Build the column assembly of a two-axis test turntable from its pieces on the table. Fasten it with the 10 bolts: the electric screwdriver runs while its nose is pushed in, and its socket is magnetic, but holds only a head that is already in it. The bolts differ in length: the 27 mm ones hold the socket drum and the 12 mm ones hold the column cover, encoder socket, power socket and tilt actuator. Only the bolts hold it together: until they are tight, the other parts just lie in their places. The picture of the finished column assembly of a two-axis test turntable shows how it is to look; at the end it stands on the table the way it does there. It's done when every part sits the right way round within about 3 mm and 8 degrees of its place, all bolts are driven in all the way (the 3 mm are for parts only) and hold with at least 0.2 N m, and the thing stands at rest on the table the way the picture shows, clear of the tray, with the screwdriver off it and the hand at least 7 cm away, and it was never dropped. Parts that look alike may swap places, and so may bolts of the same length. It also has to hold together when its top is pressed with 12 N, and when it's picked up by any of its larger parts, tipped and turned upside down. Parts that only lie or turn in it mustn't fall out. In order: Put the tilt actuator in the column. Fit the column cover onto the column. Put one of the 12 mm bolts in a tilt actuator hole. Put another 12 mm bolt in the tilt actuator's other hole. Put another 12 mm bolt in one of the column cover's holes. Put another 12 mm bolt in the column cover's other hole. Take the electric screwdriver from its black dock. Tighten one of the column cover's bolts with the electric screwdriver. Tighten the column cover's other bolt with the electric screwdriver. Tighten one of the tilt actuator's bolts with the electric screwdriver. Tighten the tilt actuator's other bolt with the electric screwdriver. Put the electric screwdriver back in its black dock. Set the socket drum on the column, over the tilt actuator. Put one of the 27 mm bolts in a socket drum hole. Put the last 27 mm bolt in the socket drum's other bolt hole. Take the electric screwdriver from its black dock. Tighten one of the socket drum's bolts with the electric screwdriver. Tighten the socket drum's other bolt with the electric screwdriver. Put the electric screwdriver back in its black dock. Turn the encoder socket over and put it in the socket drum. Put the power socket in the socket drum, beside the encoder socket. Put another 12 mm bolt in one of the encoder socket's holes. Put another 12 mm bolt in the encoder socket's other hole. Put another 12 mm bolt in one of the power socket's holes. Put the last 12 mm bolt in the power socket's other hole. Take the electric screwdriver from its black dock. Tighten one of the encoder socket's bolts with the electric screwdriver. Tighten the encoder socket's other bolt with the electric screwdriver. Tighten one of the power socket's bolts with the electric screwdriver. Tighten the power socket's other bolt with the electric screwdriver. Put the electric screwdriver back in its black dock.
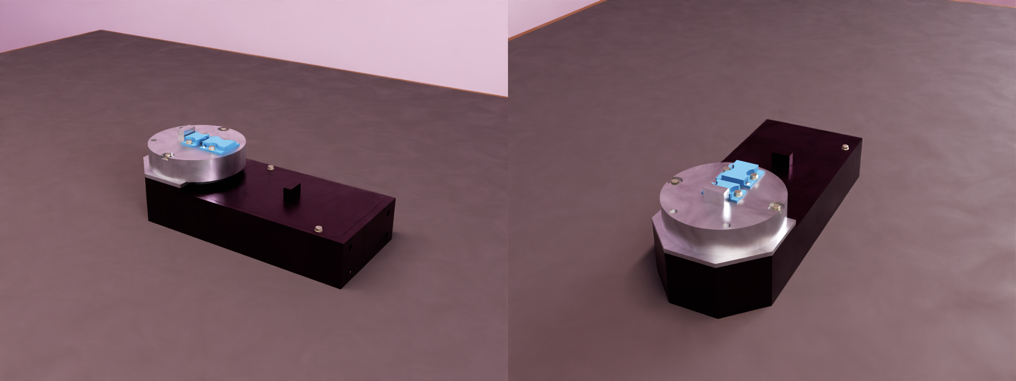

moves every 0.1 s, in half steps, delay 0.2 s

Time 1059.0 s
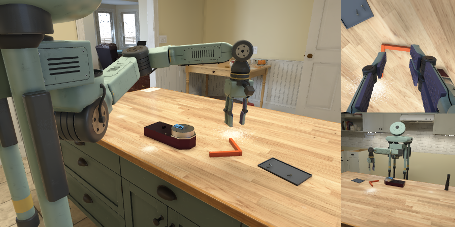C519 R564574447500600500405500468040e475521461

R584532449500436500500
R578542451499438498500
R576552448500440497500
R572558449502444499500
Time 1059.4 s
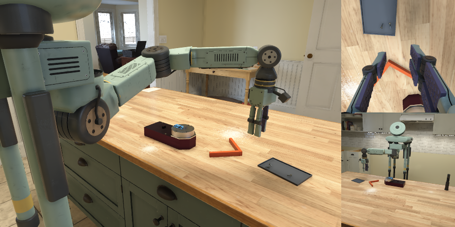C519 R579578437499600500426499433040e489521455

R570560453502448499500
R567560460502450499500
R557556465500458497500
R545550470500466497500
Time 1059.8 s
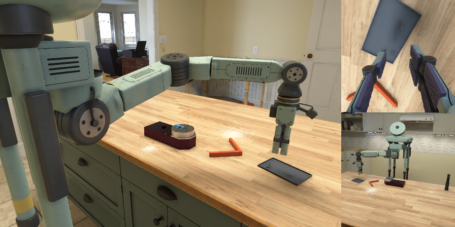C519 R595590427499600500459500409040e505527446

R529538482500476497500
R518526491502484499500
R509516498
R504512499
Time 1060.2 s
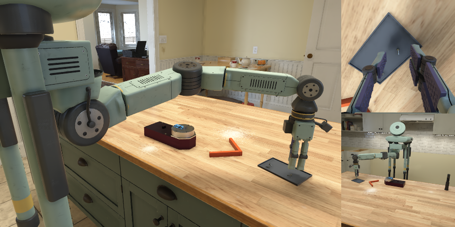C519 R603599421500600500480500402040e514533438

R500508500499500498500
hold
R500500500
hold
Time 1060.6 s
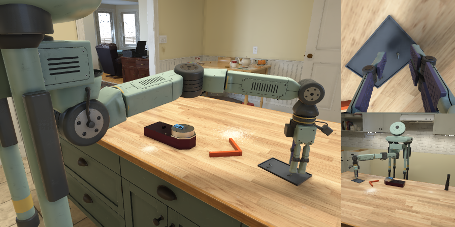C519 R604602421500600500483500402040e515534437

hold
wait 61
R500500500500500500471
R500508500
R500516500500498500500
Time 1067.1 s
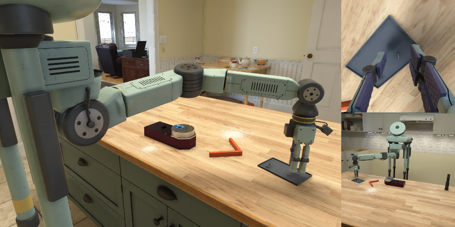C519 R604602421500600500482500402038e515534437

R500520500500496500500
R498518501
R498518501500498500500
R498518501500496500500
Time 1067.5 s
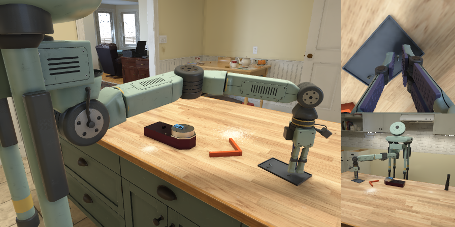C519 R604605421500600500484500401011e515536437

R500516500
R500514500
R500512500
R500512500
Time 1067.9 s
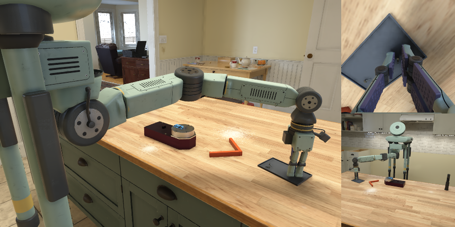C519 R604609421500600500486500401011e515537438

hold
hold
R500502500500500500494
R500502500500500500494
R500502500500500500495
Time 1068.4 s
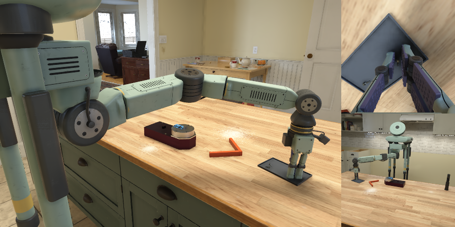C519 R604610421500600500486500401011e515538438

hold
hold
hold
hold
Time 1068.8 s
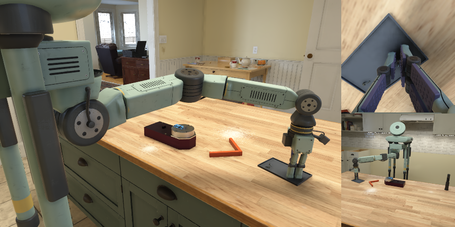C519 R604610421500600500486500401006e515538438

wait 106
R498492501
R497478505500502500500
R488460514500506500500
R476448521500510500500
R464438531500514500500
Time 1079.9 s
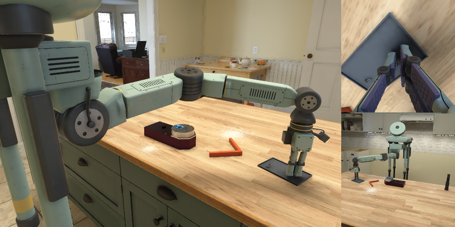C519 R602606422500600500484500401006e514536439

R453428540500518500500
R446426548498520501500
R441428551500522503500
R438434554500524503500
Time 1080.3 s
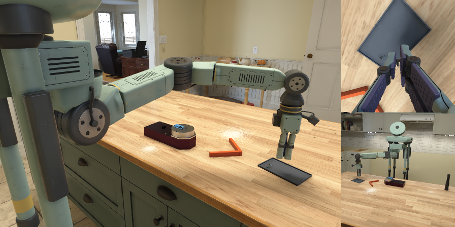C519 R593591430501600500472500404006e504528447

R433438558500526500500
R429450561500526500500
R422460566500528503500
R418474570500530503500
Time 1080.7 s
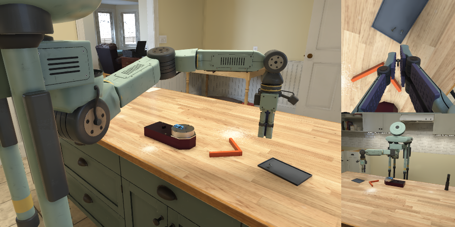C519 R580579442501600501455501411006e489521455

R421486568498530501500
R419496569498532501500
R419502569500532500500
R418506570501532502500
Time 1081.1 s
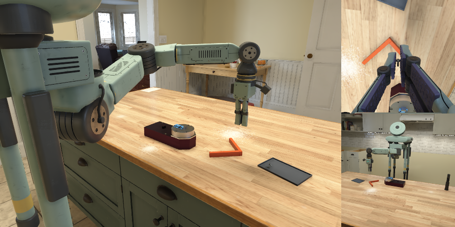C519 R565575455501600500439501421006e476519460

R419508569500530503500
R419516569500530503500
R422524566500530500500
R426530564500528500500
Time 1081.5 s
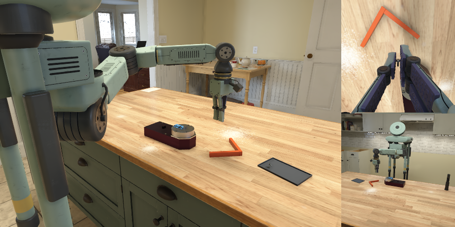C519 R547576469500600500422500437006e459521465

R426534561500528500500
R437534552501524502500
R446534545501520502500
R467528529498512501500
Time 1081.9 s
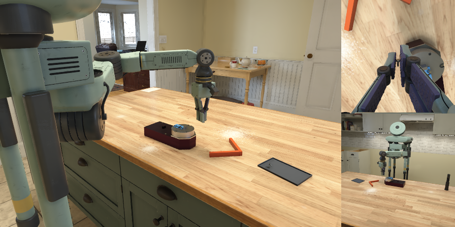C519 R532583482501600500411501455006e444526467

R480522516500506500500
R492516506
R498510501501502502500
hold
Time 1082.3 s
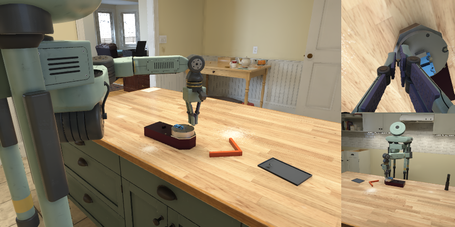C519 R525588488501600500407501462006e436530467

R501502502
hold
hold
hold
hold
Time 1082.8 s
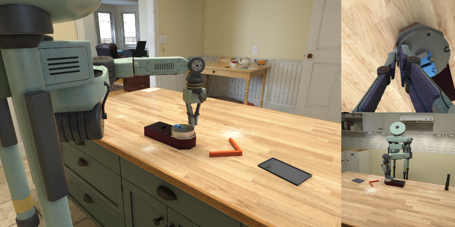C519 R525589488500600501407500463006e437530467

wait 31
R502502499
R500508497
R500512497
R500510500
R501506502
hold
